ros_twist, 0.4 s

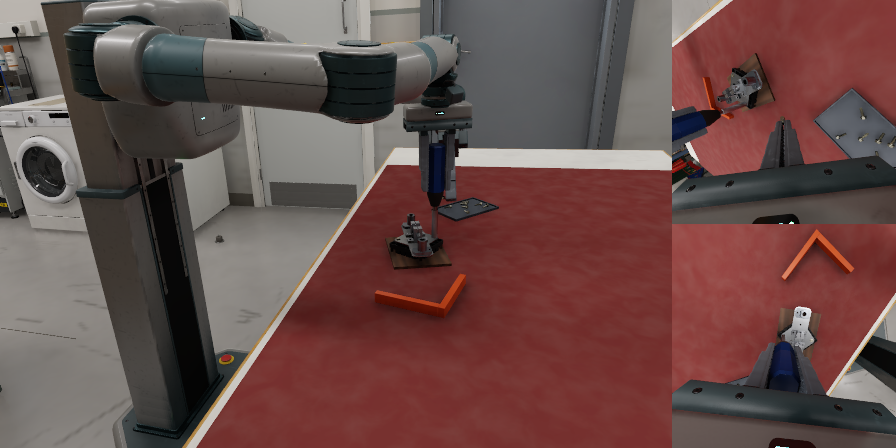R 579 61 156, 0 0 -100, -95 -30 0, 34. L 601 215 78, 10 -56 -82, -3 83 -56, 3. Base. Camera 672 -957 488, -28 88 -38, 96 27 -6

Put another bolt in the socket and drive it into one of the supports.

right_twist: {linear: {x: 0.000, y: 0.000, z: 0.000}, angular: {x: 0.00, y: 0.00, z: 0.00}}
right_gripper: {position: 0.024}
left_twist: {linear: {x: -0.023, y: -0.055, z: 0.003}, angular: {x: -0.35, y: 0.68, z: 0.73}}
left_gripper: {position: 0.000}
cmd_vel: {linear: {x: 0.000, y: 0.000}, angular: {z: 0.000}}
